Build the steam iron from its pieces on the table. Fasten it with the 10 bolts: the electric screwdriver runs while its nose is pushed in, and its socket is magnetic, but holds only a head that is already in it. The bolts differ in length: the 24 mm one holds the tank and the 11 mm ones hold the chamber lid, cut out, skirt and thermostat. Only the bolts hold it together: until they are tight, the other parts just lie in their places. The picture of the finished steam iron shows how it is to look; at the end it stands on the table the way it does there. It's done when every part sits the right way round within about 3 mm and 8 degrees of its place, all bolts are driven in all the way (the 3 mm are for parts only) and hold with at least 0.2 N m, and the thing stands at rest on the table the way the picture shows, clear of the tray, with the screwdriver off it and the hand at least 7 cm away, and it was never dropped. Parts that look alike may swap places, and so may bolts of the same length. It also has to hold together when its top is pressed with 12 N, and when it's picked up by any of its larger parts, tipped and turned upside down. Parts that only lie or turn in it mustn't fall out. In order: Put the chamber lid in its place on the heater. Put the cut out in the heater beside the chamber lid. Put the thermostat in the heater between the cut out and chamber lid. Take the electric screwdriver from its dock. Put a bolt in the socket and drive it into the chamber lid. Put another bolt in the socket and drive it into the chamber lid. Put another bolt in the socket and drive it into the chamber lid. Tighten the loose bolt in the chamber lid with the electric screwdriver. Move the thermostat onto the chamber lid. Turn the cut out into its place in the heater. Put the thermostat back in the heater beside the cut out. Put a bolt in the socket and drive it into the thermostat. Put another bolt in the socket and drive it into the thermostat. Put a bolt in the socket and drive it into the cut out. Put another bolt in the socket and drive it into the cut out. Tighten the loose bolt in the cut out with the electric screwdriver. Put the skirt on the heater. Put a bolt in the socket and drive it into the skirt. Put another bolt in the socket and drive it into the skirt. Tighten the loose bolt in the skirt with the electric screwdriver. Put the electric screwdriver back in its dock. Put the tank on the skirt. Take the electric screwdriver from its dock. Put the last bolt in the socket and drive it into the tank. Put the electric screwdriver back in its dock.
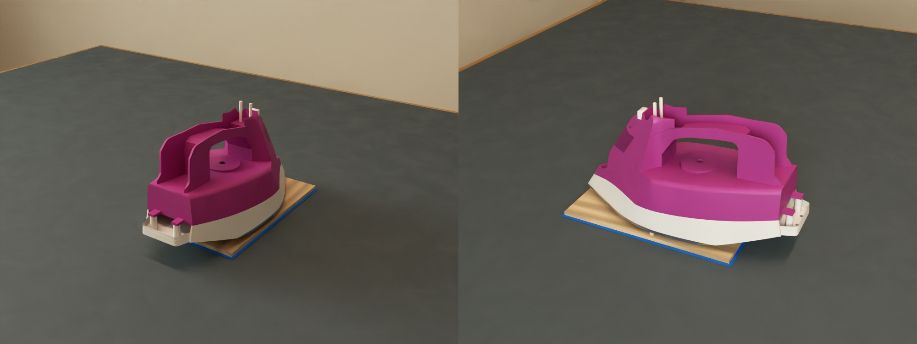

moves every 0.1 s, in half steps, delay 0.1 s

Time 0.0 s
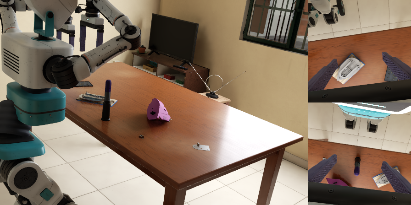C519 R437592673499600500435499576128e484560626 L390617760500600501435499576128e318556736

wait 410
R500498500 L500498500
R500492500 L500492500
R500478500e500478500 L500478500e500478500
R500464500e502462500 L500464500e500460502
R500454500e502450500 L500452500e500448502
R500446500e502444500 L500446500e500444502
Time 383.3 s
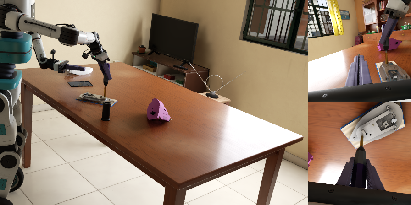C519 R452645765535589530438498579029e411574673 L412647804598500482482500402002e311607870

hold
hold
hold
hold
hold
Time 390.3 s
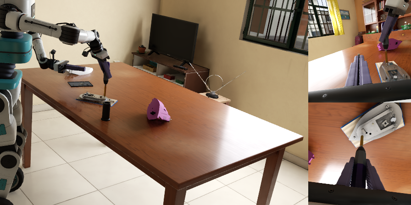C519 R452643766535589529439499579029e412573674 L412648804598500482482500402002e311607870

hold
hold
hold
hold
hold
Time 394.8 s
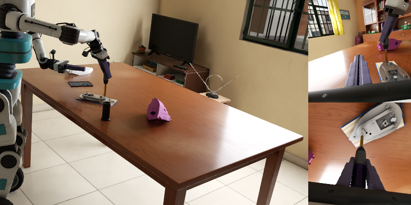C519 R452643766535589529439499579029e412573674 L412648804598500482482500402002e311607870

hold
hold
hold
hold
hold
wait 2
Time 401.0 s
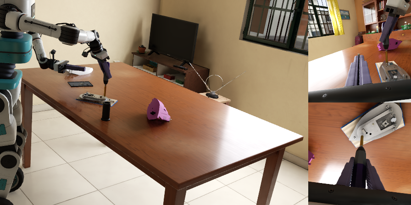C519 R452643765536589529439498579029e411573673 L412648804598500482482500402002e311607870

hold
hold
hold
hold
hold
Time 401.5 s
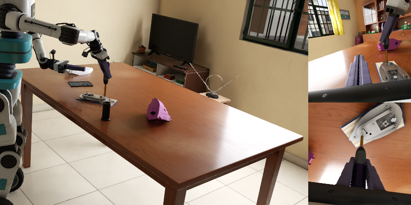C519 R452643765536589529439498579029e411573673 L412648804598500482482500402002e311607870

hold
hold
hold
hold
hold
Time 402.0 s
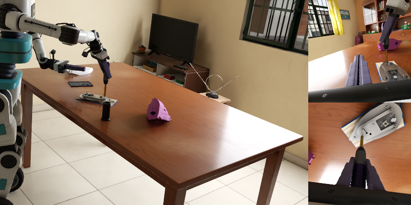C519 R452643765536589529439498579029e411573673 L412648804598500482482500402002e311607870

hold
hold
hold
hold
hold
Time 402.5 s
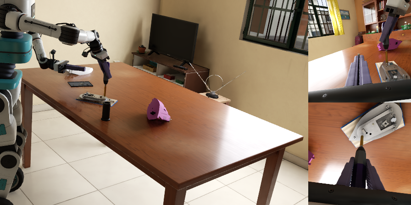C519 R452643765536589529439498579029e411573673 L412648804598500482482500402002e311607870

hold
hold
hold
hold
hold
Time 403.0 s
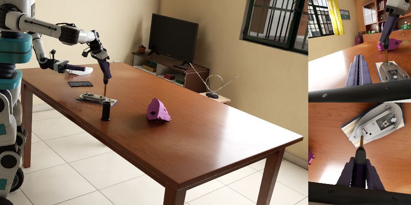C519 R452643765536589529439498579029e411573673 L412648804598500482482500402002e311607870

hold
hold
hold
hold
hold
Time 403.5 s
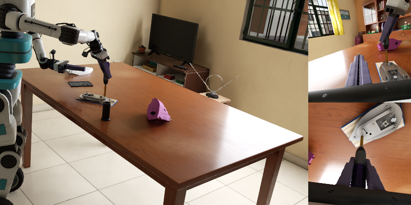C519 R452643765536589529439498579029e411573673 L412648804598500482482500402002e311607870

hold
hold
hold
hold
hold
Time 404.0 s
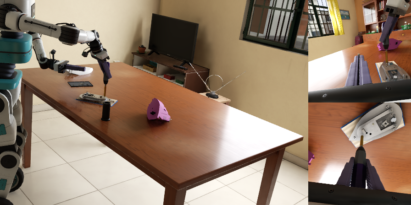C519 R452643765536589529439498579029e411573673 L412648804598500482482500402002e311607870

hold
hold
hold
hold
hold
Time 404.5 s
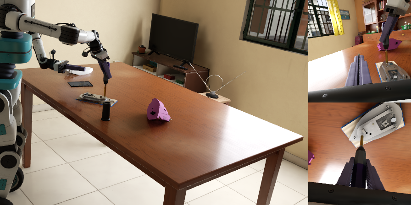C519 R452643765536589529439498579029e411573673 L412648804598500482482500402002e311607870

hold
hold
hold
hold
hold
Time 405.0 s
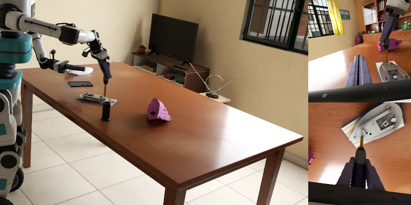C519 R452643765536589529439498579029e411573673 L412648804598500482482500402002e311607870

hold
hold
hold
hold
hold
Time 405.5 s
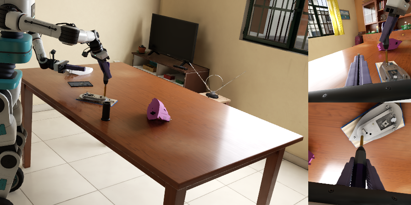C519 R452643765536589529439498579029e411573673 L412648804598500482482500402002e311607870

hold
hold
hold
hold
hold
hold
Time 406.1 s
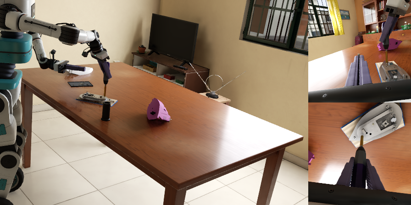C519 R452643765536589529439498579029e411573673 L412648804598500482482500402002e311607870

hold
hold
hold
R500498500
hold
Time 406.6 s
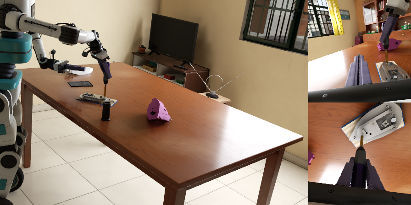C519 R452643765536589529439498579029e411573673 L412648804598500482482500402002e311607870

R498496502
R498492502
R498488502
R498486502
R494488503
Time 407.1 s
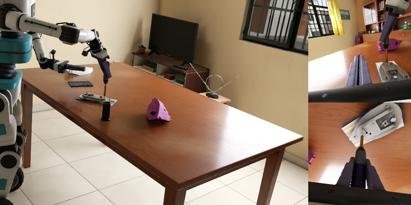C519 R452642765536589528439499579029e412572674 L412648804598500482482500402002e311607870

R487492507
R481496510
R479498512
R479498512
R479498510
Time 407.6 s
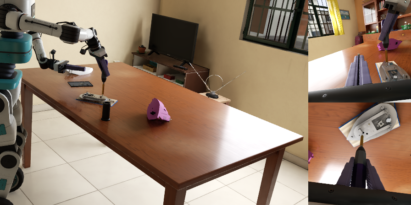C519 R448640768536589528439499579029e412572675 L412648804598500482482500402002e311607870

R483500509
R489502507
hold
R498500500
hold
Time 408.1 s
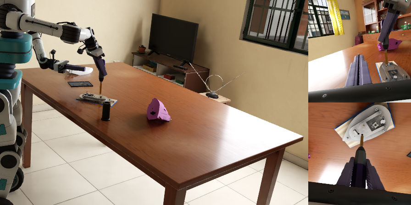C519 R445641770536589528439499579029e412572677 L412648804598500482482500402002e311607870

hold
hold
hold
hold
hold
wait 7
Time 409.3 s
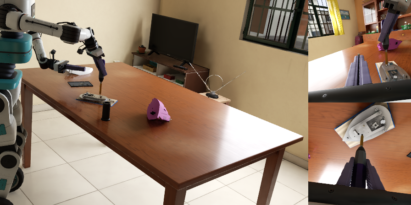C519 R445641770536589528439499579029e412572677 L412648804598500482482500402002e311607870

hold
hold
hold
hold
hold
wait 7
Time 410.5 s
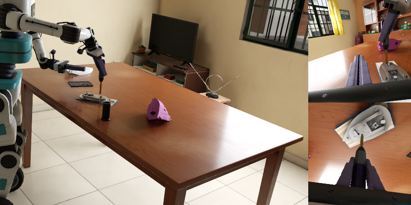C519 R445641770536589528439499579029e412572677 L412648804598500482482500402002e311607870

hold
hold
hold
hold
hold
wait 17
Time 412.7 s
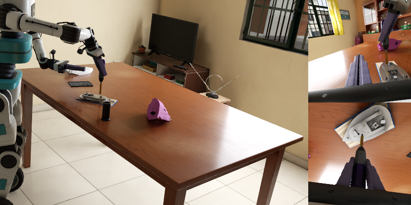C519 R445641770536589528439499579029e412572677 L412648804598500482482500402002e311607870

hold
hold
hold
hold
hold
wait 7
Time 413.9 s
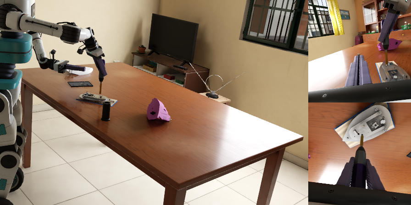C519 R445641770536589528439499579029e412572677 L412648804598500482482500402002e311607870

hold
hold
hold
hold
hold
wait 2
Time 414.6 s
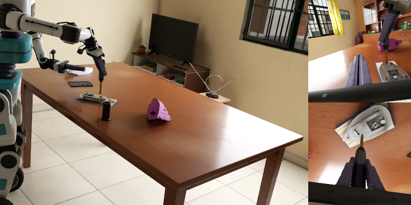C519 R445641770536589528439499579029e412572677 L412648804598500482482500402002e311607870

hold
hold
hold
hold
hold
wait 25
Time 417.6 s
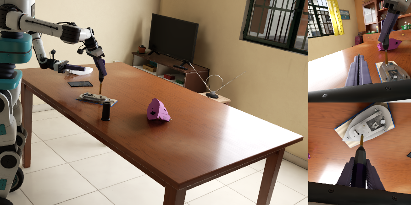C519 R445641770536589528439499579029e412572677 L412648804598500482482500402002e311607870

hold
hold
hold
hold
hold
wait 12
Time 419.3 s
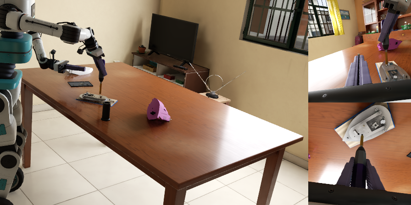C519 R445641770536589528439499579029e412572677 L412648804598500482482500402002e311607870

hold
hold
hold
hold
hold
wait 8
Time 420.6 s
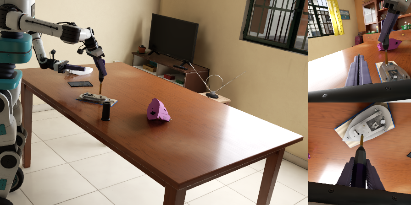C519 R445641770536589528439499579029e412572677 L412648804598500482482500402002e311607870

hold
hold
hold
hold
hold
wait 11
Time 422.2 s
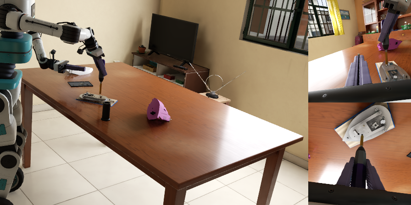C519 R445641770536589528439499579029e412572677 L412648804598500482482500402002e311607870

hold
hold
hold
hold
hold
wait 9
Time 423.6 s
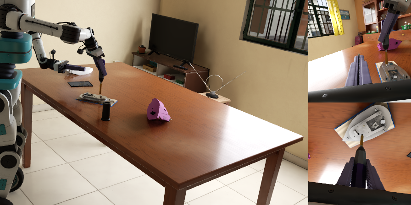C519 R445641770536589528439499579029e412572677 L412648804598500482482500402002e311607870

hold
hold
hold
hold
hold
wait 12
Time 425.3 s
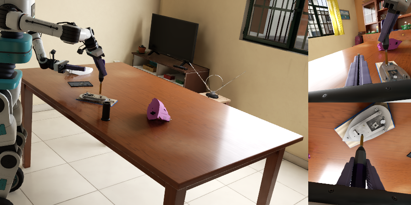C519 R445641770536589528439499579029e412572677 L412648804598500482482500402002e311607870

hold
hold
hold
hold
hold
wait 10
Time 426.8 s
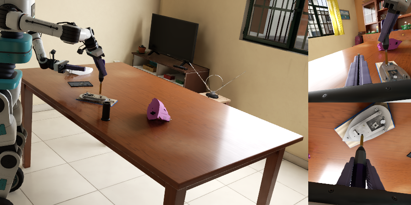C519 R445641770536589528439499579029e412572677 L412648804598500482482500402002e311607870

hold
hold
hold
hold
hold
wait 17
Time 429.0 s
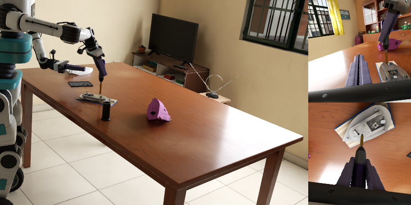C519 R445641770536589528439499579029e412572677 L412648804598500482482500402002e311607870

hold
hold
hold
hold
hold
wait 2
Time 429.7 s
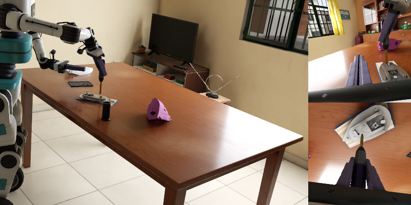C519 R445641770536589528439499579029e412572677 L412648804598500482482500402002e311607870

hold
hold
hold
hold
hold
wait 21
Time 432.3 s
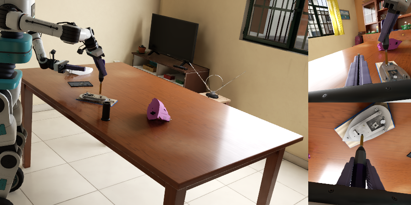C519 R445641770536589528439499579029e412572677 L412648804598500482482500402002e311607870

hold
hold
hold
hold
hold
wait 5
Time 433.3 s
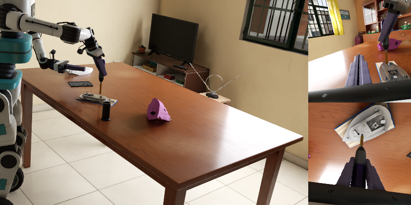C519 R445641770536589528439499579029e412572677 L412648804598500482482500402002e311607870

hold
hold
hold
hold
hold
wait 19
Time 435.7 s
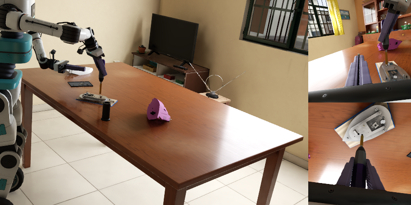C519 R445641770536589528439499579029e412572677 L412648804598500482482500402002e311607870

hold
hold
hold
hold
hold
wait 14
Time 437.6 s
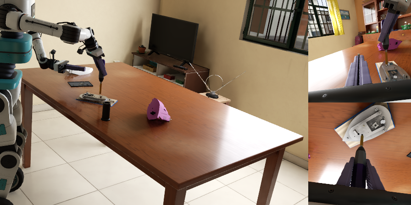C519 R445641770536589528439499579029e412572677 L412648804598500482482500402002e311607870

hold
hold
hold
hold
hold
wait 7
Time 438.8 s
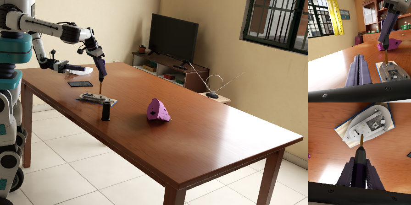C519 R445641770536589528439499579029e412572677 L412648804598500482482500402002e311607870

hold
hold
hold
hold
hold
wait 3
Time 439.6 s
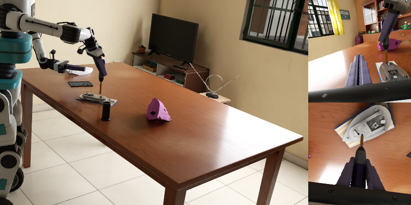C519 R445641770536589528439499579029e412572677 L412648804598500482482500402002e311607870

hold
hold
hold
hold
hold
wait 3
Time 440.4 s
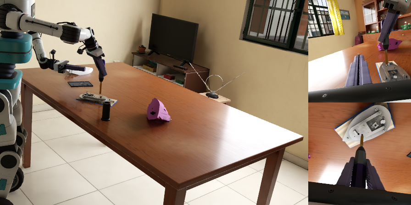C519 R445641770536589528439499579029e412572677 L412648804598500482482500402002e311607870

hold
hold
hold
hold
hold
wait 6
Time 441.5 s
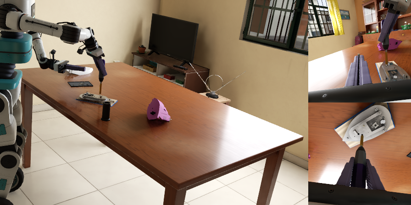C519 R445641770536589528439499579029e412572677 L412648804598500482482500402002e311607870

hold
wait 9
R500500500
R500502500
R500502500
R500502500
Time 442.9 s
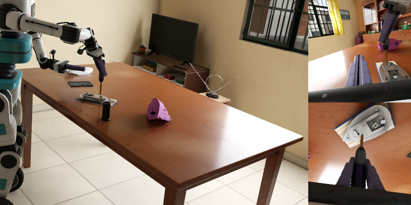C519 R445642770536589528439499579029e412572677 L412648804598500482482500402002e311607870

R500502500
R500502498
R502500498
hold
R500498498
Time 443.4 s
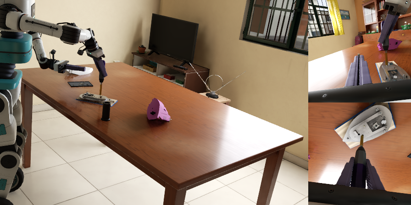C519 R445642769536589528439499579029e412573677 L412648804598500482482500402002e311607870

R500498498
R500498496
R502498496
hold
hold
hold
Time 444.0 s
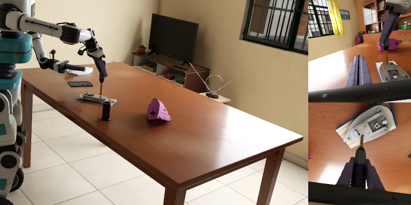C519 R446642769536589528439499579029e412573676 L412648804598500482482500402002e311607870

hold
hold
hold
hold
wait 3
R500498498
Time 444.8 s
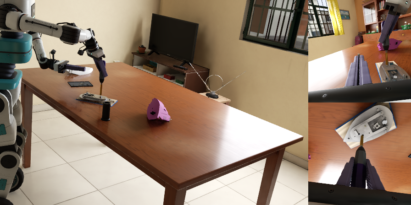C519 R446642769536589528439499579029e412573676 L412648804598500482482500402002e311607870

hold
hold
hold
hold
hold
hold
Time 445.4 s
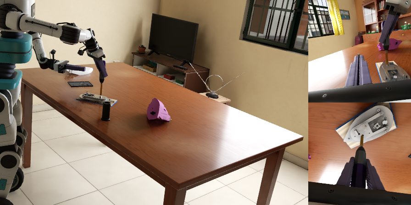C519 R446642769536589528439499579029e412573676 L412648804598500482482500402002e311607870

hold
hold
hold
hold
hold
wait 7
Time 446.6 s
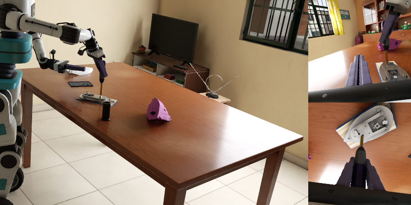C519 R446642769536589528439499579029e412573676 L412648804598500482482500402002e311607870

hold
hold
hold
hold
hold
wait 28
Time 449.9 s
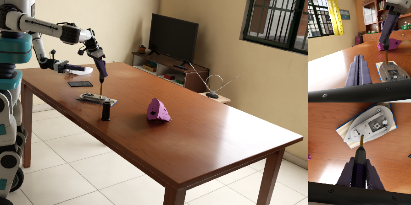C519 R446642769536589528439499579029e412573676 L412648804598500482482500402002e311607870

hold
hold
hold
hold
hold
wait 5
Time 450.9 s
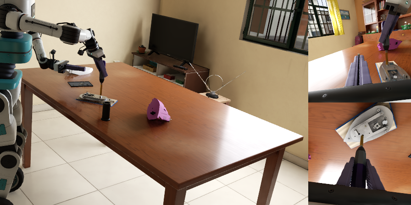C519 R446642769536589528439499579029e412573676 L412648804598500482482500402002e311607870

hold
hold
hold
hold
hold
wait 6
